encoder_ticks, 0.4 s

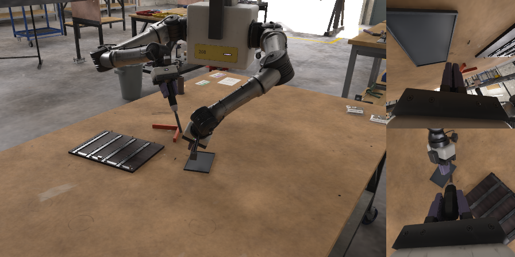R joints 68 39 -70 124 59 -70 32, 482 -56 242, 42 49 -77, 76 -65 0, 27. L joints 85 18 -117 67 135 -67 34, 550 65 72, -40 -38 -83, 13 -93 36, 2. Torso joints 309. Base. Camera 1660 472 705, -85 -31 -43, -35 94 2
2820,2494,1255,3463,2716,1250,2411,27,3020,2255,720,2806,3583,1287,2438,2,309,0,0,2048

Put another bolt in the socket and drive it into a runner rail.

2822,2495,1257,3464,2718,1249,2412,0,2986,2233,757,2722,3606,1259,2765,0,307,0,0,2048
